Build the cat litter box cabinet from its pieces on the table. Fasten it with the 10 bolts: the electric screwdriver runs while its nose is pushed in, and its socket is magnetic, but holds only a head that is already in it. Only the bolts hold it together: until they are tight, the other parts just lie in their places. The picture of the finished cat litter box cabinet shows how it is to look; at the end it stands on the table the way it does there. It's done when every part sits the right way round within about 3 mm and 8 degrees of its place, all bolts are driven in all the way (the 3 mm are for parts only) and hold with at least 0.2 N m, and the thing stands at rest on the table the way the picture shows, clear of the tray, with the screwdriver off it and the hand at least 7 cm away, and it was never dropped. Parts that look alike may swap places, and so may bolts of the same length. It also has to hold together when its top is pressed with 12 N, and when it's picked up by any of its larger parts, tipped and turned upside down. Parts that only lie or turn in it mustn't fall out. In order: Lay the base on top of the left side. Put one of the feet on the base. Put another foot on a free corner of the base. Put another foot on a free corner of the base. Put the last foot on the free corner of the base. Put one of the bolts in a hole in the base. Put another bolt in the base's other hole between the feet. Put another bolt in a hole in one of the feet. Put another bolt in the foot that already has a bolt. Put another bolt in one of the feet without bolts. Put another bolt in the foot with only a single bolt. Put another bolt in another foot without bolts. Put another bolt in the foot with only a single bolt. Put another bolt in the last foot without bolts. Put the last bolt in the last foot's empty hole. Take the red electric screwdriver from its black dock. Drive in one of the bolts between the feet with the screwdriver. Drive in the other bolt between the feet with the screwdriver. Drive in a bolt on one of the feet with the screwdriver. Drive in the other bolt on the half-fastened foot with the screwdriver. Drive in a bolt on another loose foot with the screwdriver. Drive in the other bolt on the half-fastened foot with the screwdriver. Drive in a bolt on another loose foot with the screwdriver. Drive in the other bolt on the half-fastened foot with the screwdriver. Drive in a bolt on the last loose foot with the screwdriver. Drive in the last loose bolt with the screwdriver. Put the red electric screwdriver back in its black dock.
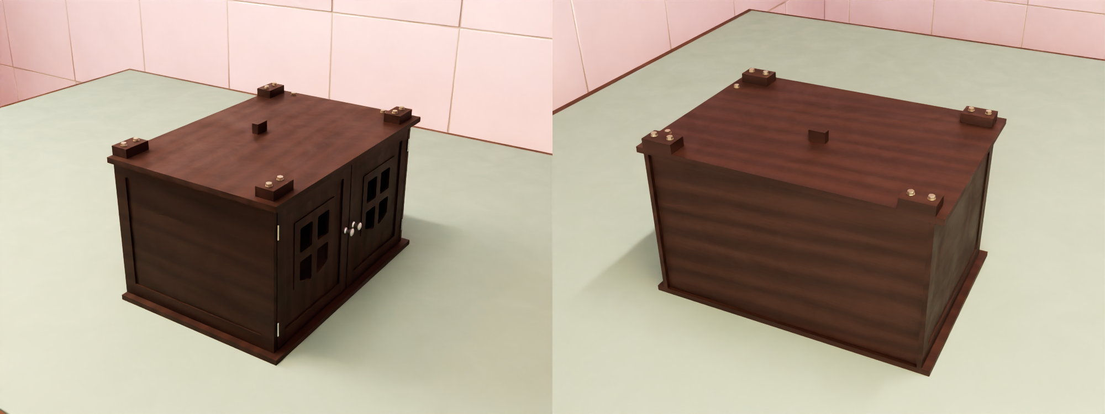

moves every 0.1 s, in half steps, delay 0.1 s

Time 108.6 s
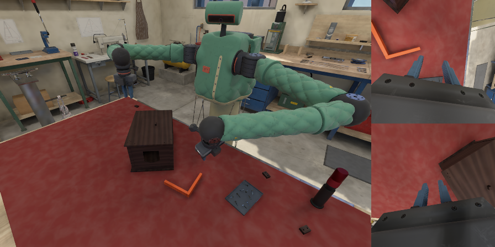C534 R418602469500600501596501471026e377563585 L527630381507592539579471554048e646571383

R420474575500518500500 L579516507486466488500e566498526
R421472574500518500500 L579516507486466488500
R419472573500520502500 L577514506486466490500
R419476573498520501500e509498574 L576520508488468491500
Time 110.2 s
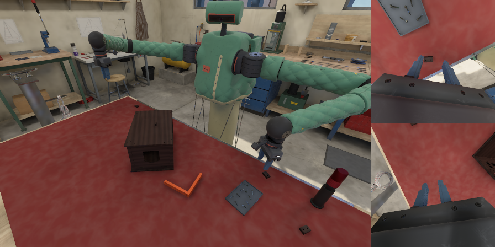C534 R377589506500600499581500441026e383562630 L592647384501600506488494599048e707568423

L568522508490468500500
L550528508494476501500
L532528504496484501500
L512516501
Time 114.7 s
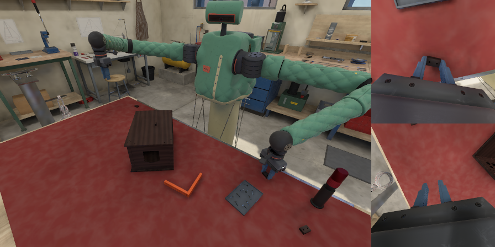C534 R377589506500600499581500441026e383562630 L600667384500600499468501595033e711568428

hold
hold
hold
hold
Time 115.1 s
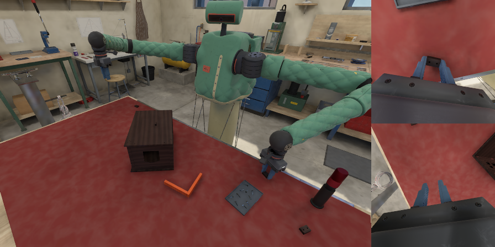C534 R377589506500600499581500441026e383562630 L600667384500600499468501595033e711568428

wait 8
L500494502
L493474502
L481450504500502500500e494508492
Re498494493 L451440507500504500500
L423444510500506500500e454512444
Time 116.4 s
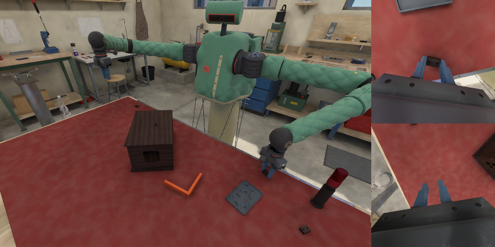C534 R377589506500600499581500441026e383562630 L599662384500600499468501595033e711568428

Re499492494 L403450512500506500500
L398460513500506500500e430522424
Re498494493 L397454510500506500500
L401458511500506500500
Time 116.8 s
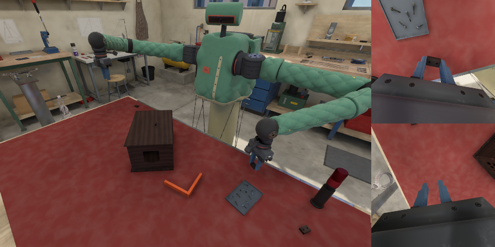C534 R377589506500600500581500441026e383561630 L580652387500600499472501596033e701571416

L398462513500506500500
L396458512500506500500
L398458513500506502500e404500430
Re498502489 L400460513500506502500
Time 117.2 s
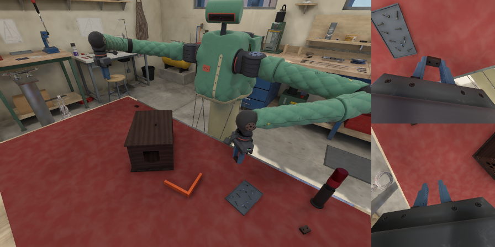C534 R377589506500600499581500441026e383561631 L559643389500600499476501597033e683571402

L398456513500506500500
L399454511500508500500
L399458511e389484447
L398462513500506500500
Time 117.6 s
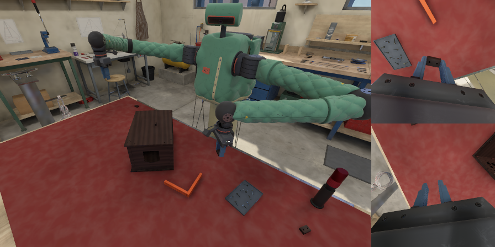C534 R377589506500600499581500441026e383561631 L538635391500600499481501598033e664570390

L396460514500506500500
L398462513500506502500
L403458512500506502500
L403458512500506502500e389484473
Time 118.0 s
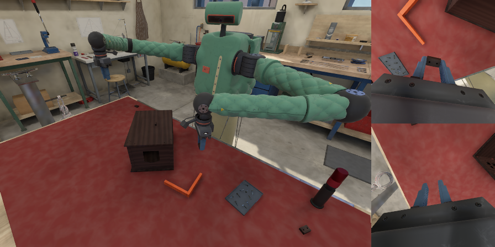C534 R377589506500600499581500441026e383560631 L516628394500600499485501599033e642567382

Re495508486 L401458511500506500500
L401460511500506500500
L407464511500506502500
L414466508500506502500
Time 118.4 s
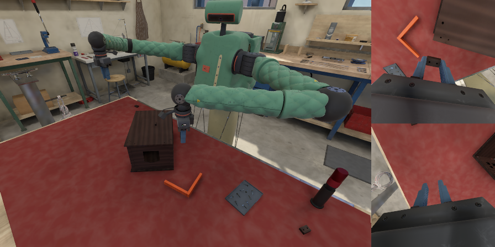C534 R377590506500600499581500441026e383561631 L495620396500600500489500599033e620563377

L433480506
L456498504500504502500
L481504504
L498500501
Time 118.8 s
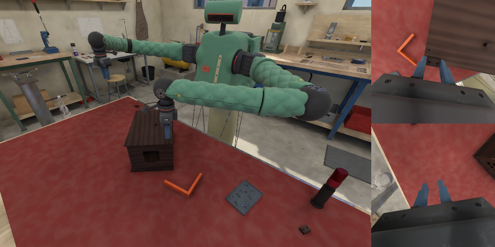C534 R377590506500600499581500441026e383561631 L479616398500600499493501600033e605562376

hold
hold
hold
hold
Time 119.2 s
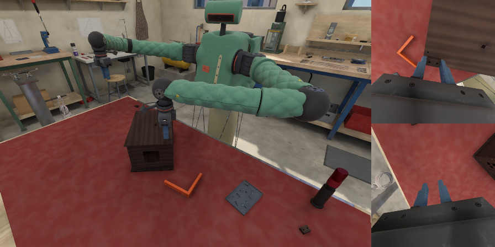C534 R377589506500600499581500441026e383561631 L479616398499600499493501600033e604562376

hold
hold
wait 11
L512504501500498500500
L527514500
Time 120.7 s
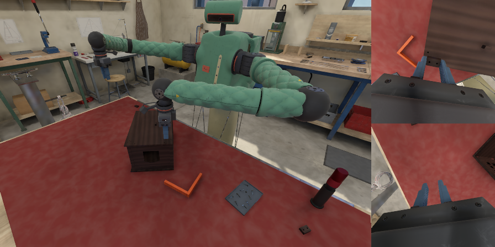C534 R377589506500600499581500441026e383561631 L479616398499600499493501600033e604562376

L529520499500498500500e512508501
Re497502487 L518522500
L508516500
L504508501
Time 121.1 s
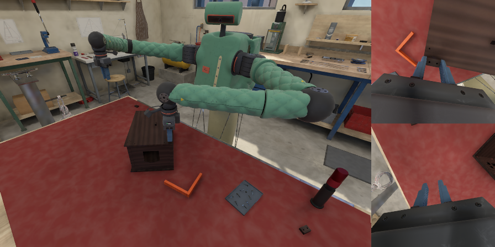C534 R377590506500600499581500441026e383562631 L483621398499600499492501600033e608563376

L504504501
L502502500
L502502499
hold
